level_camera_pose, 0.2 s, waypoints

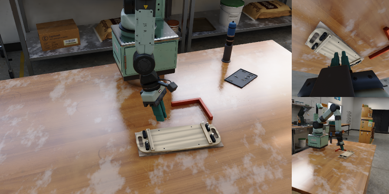R 57 694 826, 28 95 -13, 42 0 91, 11. Camera 1541, 0 59 81, 100 0 0
R514674456528595487542500591011

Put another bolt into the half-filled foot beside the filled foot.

R522672465518598490544501590014
